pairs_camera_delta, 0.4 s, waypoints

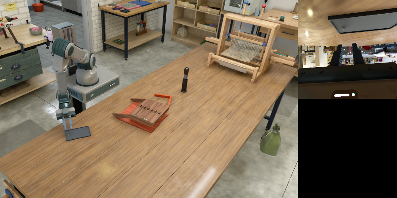R -482 174 1590, 27 89 -38, 94 -16 30, 22. Base. Camera 1863, 4 -83 -55

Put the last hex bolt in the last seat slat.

position x=-10 y=+11 z=+19 rotation rx=-1.5 ry=+2.2 rz=+1.3 | base forward=+0 left=+0 turn_left=+0.0
